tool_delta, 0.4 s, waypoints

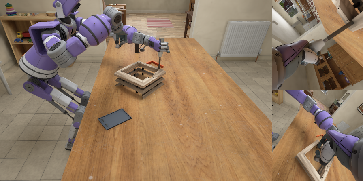R -91 365 984, 0 100 0, 30 0 96, 2, tips 17 34 106, 18 60 108, 6 43 74, -10 40 66. L 215 384 1048, 99 6 9, -9 -4 100, 0, tips 35 -64 102, 20 -38 68, 6 -37 68, -9 -33 63. Base. Camera 638, 0 56 83, 100 -1 0

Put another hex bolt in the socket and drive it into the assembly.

R500500500t500500500i500500500m500500500r500500500 L492501498499499500500t499499499i501493491m499491491r499490490 B500500500
